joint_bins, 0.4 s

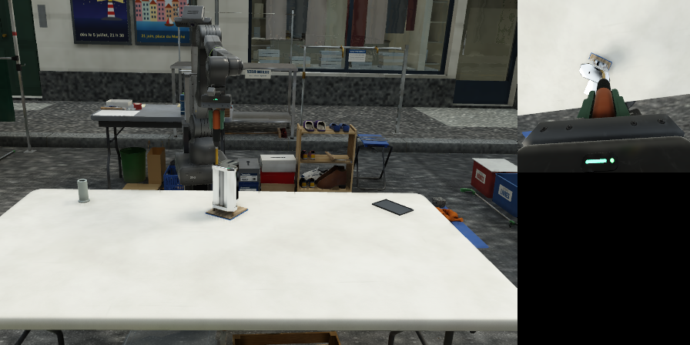R joints -6 22 75 0 83 23, 530 -15 1125, 0 0 -100, -29 -96 0, 29. Torso joints 445. Base. Camera 2295 -313 1518, -92 25 -31, 25 97 2

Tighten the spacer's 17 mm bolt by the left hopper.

129 128 128 128 128 127 0 128 128 128 128
